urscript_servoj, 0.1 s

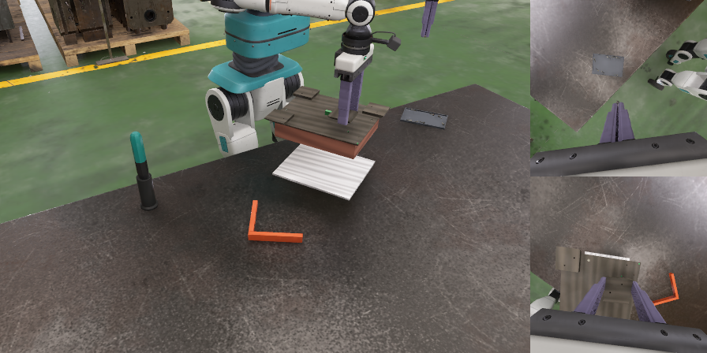R joints 101 27 -104 67 -78 86 19, 577 -191 233, 0 0 -100, 34 -94 0, 58. L joints 71 74 -57 110 -90 106 -16, 399 391 261, 0 0 -100, -76 -65 0, 2. Torso joints 397. Base. Camera 1239 -1021 802, -62 52 -59, 64 76 0
servoj([1.7564, 0.4630, -1.8107, 1.1687, -1.3571, 1.4977, 0.3273]) # right
rq_move(139) # right
servoj([1.2336, 1.2918, -0.9872, 1.9123, -1.5732, 1.8450, -0.2729]) # left
rq_move(252) # left
set_torso([0.397])
set_base([0.000, 0.000, 0.0000])

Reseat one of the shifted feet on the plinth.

servoj([1.7423, 0.4513, -1.7945, 1.1311, -1.3692, 1.5072, 0.0793]) # right
rq_move(158) # right
rq_move(255) # left
set_base([0.000, 0.000, -0.0005])
